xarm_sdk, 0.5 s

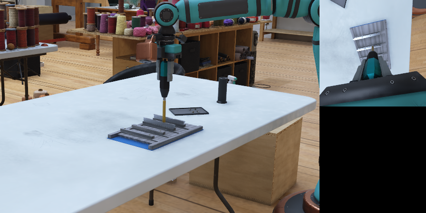R 610 413 205, -1 -1 -100, -100 3 1, 33. Base. Camera -409 1958 572, 54 -80 -25, -83 -56 2
arm.set_servo_cartesian([609.7, 412.6, 204.6, 179.5, -0.4, -91.5])
arm.set_gripper_position(258)
base.move(0.0, 0.0, 0.0)

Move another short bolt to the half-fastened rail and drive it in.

arm.set_servo_cartesian([609.6, 412.6, 205.9, 179.5, -0.3, -91.6])
arm.set_gripper_position(3)
base.move(0.1, -0.1, 0.0)
